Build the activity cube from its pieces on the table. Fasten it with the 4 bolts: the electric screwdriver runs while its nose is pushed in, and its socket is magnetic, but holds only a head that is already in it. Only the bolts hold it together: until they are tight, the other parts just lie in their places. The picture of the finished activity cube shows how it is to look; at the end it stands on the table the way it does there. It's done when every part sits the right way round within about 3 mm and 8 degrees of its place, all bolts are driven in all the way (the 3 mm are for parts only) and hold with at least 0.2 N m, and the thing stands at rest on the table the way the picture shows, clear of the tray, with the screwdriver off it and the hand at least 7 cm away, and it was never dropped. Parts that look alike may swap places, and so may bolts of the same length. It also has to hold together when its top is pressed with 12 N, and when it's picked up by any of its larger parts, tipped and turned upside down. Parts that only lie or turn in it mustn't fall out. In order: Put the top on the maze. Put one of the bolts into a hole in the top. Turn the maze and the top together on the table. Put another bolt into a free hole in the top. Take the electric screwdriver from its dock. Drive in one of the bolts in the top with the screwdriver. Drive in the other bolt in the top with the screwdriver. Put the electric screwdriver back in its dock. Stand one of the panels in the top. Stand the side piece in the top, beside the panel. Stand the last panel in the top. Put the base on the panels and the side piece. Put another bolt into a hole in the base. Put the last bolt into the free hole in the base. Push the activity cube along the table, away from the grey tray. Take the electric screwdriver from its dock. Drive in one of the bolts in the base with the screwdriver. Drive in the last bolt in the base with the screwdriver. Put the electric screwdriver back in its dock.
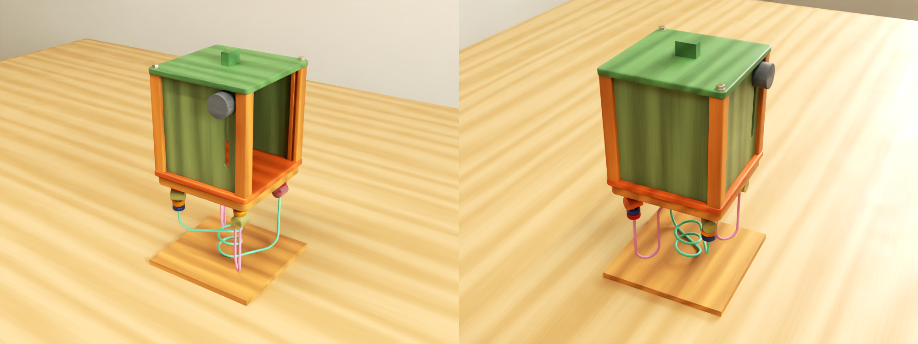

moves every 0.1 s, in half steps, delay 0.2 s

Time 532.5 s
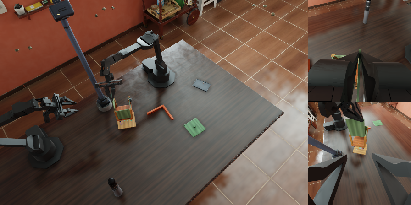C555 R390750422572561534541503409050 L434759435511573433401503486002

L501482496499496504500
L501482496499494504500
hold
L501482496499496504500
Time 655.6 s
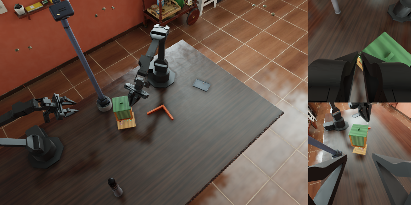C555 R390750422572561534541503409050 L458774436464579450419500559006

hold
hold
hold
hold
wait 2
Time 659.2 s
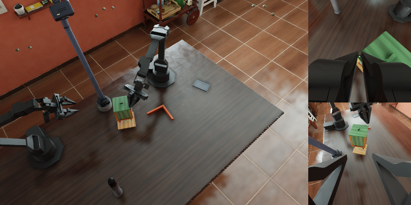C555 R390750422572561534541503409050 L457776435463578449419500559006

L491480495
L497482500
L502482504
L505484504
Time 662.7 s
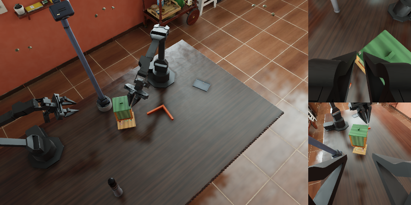C555 R390750422572561534541503409050 L459774437463578450419499558013

L520464529494502501500
L512470520
hold
hold
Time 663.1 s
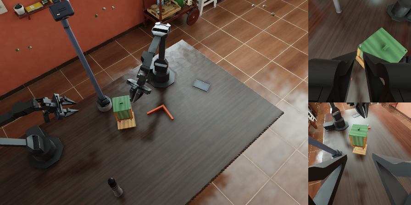C555 R390750422572561534541503409050 L462770442463578450419499558013

hold
hold
hold
hold
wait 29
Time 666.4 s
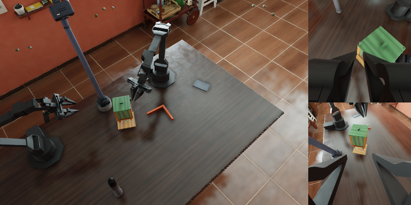C555 R390750422572561534541503409050 L463770443463578450419500559013

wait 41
L514488496496498499500
L533498488498496496504
L562510483500492490500
L592522479501490483500
L616534480502490476500
L629542486503492471500
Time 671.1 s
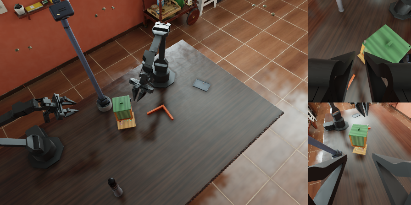C555 R390750422572561534541503409050 L470771442468580449418503557017

L640546495505492468500
L645548501508494468504
L648548514511496468500
L648548524512496469500
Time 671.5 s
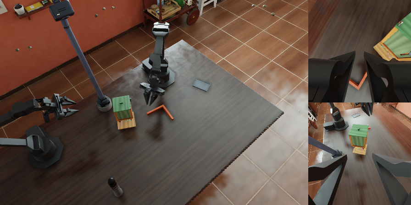C555 R390750422572561534541503409050 L488778440482585450417514554018

L645546534517498470500
L641544542518498471500
L638544549520498472500
L635546555520498475504
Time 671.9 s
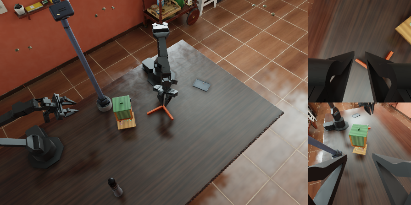C555 R390750422572561534541503409050 L513787445499591459420524555021

L632546563522500476500
L627544572525500479500
L621542582526500480500
L615540593529502483500
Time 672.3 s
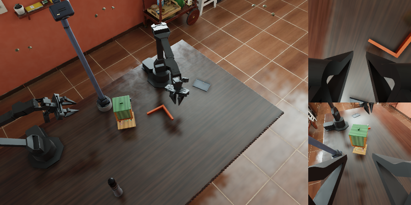C555 R390750422572561534541503409050 L534795454511595470424528558025

L608538602530502485500
L599538610531502487505
L591538617532502489500
L586538623533504494503
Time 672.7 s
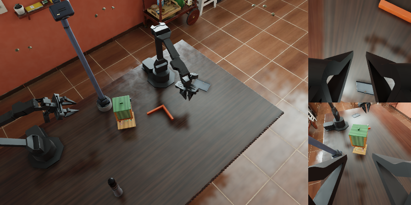C555 R390750422572561534541503409050 L551802469519597486427524564026

L576536628534504496500
L567534634534504499500
L552530627533506501500
L540526617530508504500
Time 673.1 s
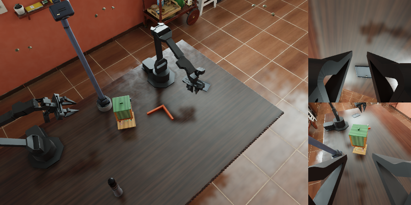C555 R390750422572561534541503409050 L563808489522598504429513569029

L524520591525508504504
L513514564519508505500
L507508536513508503500
L503502518507506501497
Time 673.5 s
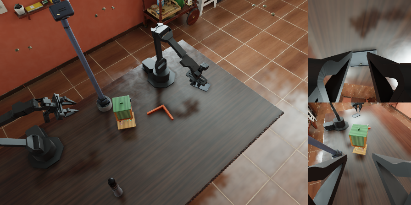C555 R390750422572561534541503409050 L568812505520597517432501573033

hold
hold
hold
hold
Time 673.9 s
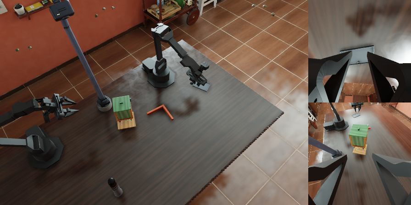C555 R390750422572561534541503409050 L568813507519596520433498575030

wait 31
L509498505500500497500
L517500511501502493500
L531502522503506484503
L547498538506512477500
L556494548509518469493
L558488552512522466500
